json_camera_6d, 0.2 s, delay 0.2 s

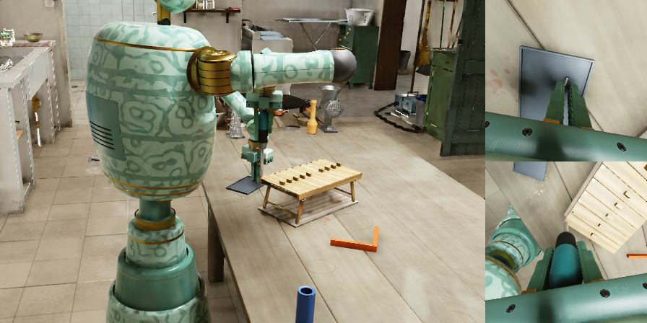R 65 -103 1673, -2 94 35, 100 4 -4, 31. L 51 64 1968, -3 94 34, 82 22 -53, 7. Base. Camera 1507, 2 -94 -34
{"right": {"position": [0.065, -0.103, 1.673], "rotation": [0.050, -0.344, 0.938, 0.998, 0.038, -0.040], "gripper": 0.031}, "left": {"position": [0.051, 0.064, 1.968], "rotation": [0.576, -0.263, 0.774, 0.817, 0.217, -0.535], "gripper": 0.007}, "base": [0.000, 0.000, 0.000]}

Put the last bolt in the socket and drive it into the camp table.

{"right": {"position": [0.066, -0.102, 1.675], "rotation": [0.050, -0.342, 0.938, 0.999, 0.036, -0.040], "gripper": 0.000}, "left": {"position": [0.051, 0.064, 1.968], "rotation": [0.576, -0.263, 0.774, 0.817, 0.217, -0.535], "gripper": 0.009}, "base": [0.000, 0.000, 0.000]}
